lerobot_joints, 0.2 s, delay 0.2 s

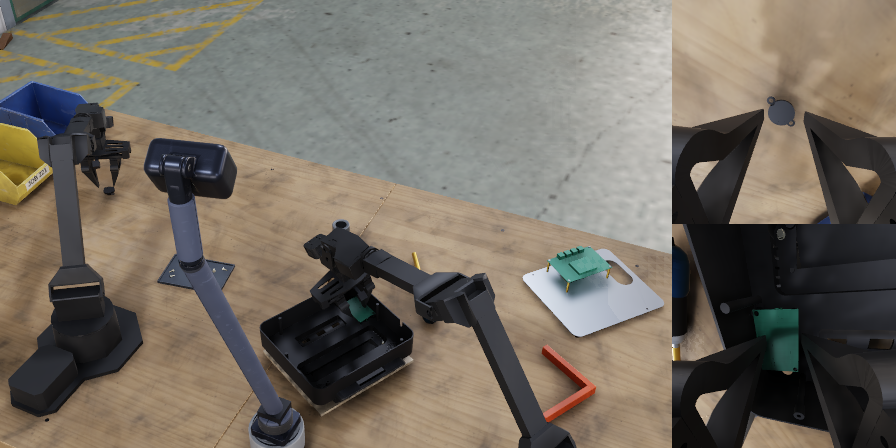R joints 65 40 63 -13 78 7, 325 -10 57, 20 -10 -97, -85 47 -23, 32. L joints -33 38 69 0 74 -6, 493 750 38, 0 -1 -100, -46 89 -1, 37. Camera -810 -521 1282, 70 34 -63, 42 -91 -2
{"right_j1.pos": 65.1, "right_j2.pos": 39.7, "right_j3.pos": 62.9, "right_j4.pos": -13.4, "right_j5.pos": 78.2, "right_j6.pos": 7.0, "right_grip.pos": 49, "left_j1.pos": -33.0, "left_j2.pos": 37.7, "left_j3.pos": 69.3, "left_j4.pos": 0.4, "left_j5.pos": 73.5, "left_j6.pos": -5.8, "left_grip.pos": 55}

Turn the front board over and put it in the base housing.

{"right_j1.pos": 64.8, "right_j2.pos": 39.7, "right_j3.pos": 62.9, "right_j4.pos": -13.4, "right_j5.pos": 78.0, "right_j6.pos": 6.8, "right_grip.pos": 49, "left_j1.pos": -33.0, "left_j2.pos": 37.7, "left_j3.pos": 69.3, "left_j4.pos": 0.4, "left_j5.pos": 73.5, "left_j6.pos": -5.8, "left_grip.pos": 55}
